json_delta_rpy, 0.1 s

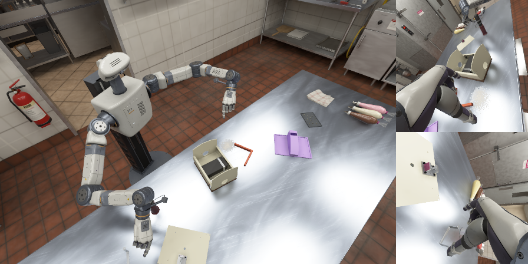R 556 -524 127, -28 -43 -86, 83 -56 1, 66, tips 15 -9 124, 15 102 125, 6 43 74, -10 40 66, -21 39 60. L 580 301 229, 4 -17 -99, -25 95 -17, 67, tips 15 9 124, 15 -103 125, 6 -43 74, -10 -40 66, -21 -39 60. Base. Camera 926 -538 1075, -37 55 -75, 86 50 -7

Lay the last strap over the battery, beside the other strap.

{"right": {"position": {"x": -4.3, "y": -14.2, "z": -12.3}, "rotation": {"roll": -2.7, "pitch": 2.5, "yaw": -2.3}}, "left": {"grip": 0.70}}
